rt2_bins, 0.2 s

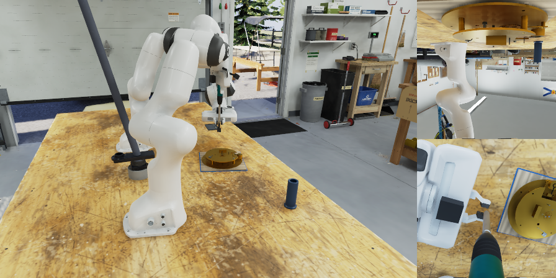R 467 195 329, 3 0 -100, 0 -100 0, 30. L 470 206 146, -34 -91 -23, 94 -35 0, 17. Camera -75 -1236 654, 29 88 -37, 95 -32 0

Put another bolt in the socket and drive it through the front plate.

0 128 128 128 128 128 128 252 130 132 128 128 128 128 201
